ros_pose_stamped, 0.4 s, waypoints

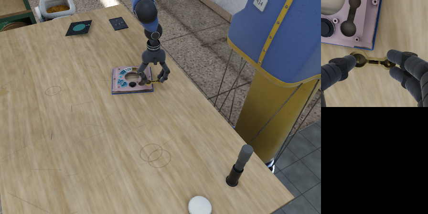R 473 -283 852, 0 0 -100, -96 26 0, 52, tips 0 -42 177, 15 29 178, -15 37 178. Base. Camera 876 565 1696, -31 -59 -75, -89 45 1
pose: {position: {x: 0.4734, y: -0.2826, z: 0.8517}, orientation: {x: -0.606, y: 0.795, z: 0.000, w: 0.001}}
gripper: {position: 0.0522}
thumb: {thumb_x: 0.0000, thumb_y: -0.0418, thumb_z: 0.1766}
index: {index_x: 0.0152, index_y: 0.0290, index_z: 0.1784}
middle: {middle_x: -0.0152, middle_y: 0.0368, middle_z: 0.1782}
base: {forward: 0.0000, left: 0.0000, turn_left: 0.000}

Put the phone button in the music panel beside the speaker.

pose: {position: {x: 0.4890, y: -0.3256, z: 0.8477}, orientation: {x: -0.793, y: 0.609, z: 0.000, w: 0.003}}
gripper: {position: 0.0377}
thumb: {thumb_x: 0.0000, thumb_y: -0.0380, thumb_z: 0.1766}
index: {index_x: 0.0152, index_y: 0.0261, index_z: 0.1782}
middle: {middle_x: -0.0152, middle_y: 0.0356, middle_z: 0.1781}
base: {forward: 0.0000, left: 0.0002, turn_left: 0.000}
